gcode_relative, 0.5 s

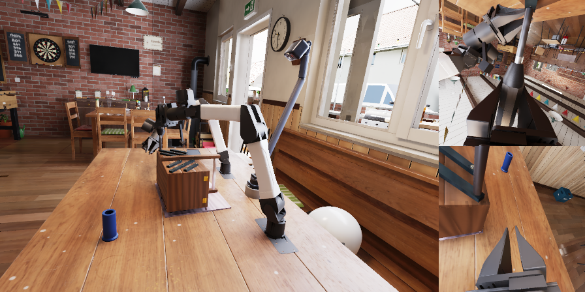R 495 -211 157, 41 73 -55, 83 -4 56, 14. L 446 -161 297, 63 -75 -20, 76 65 -2, 34. Camera 474 923 483, -28 -93 -24, -96 27 7

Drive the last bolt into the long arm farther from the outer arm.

T1 G91 G1 X-50.1 Y-34.2 Z-2.5 A-28.6 B-12.6 C16.7 S14.4
T2 G91 G1 X0.2 Y0.1 Z-0.5 A0.0 B0.1 C0.0 S22.7
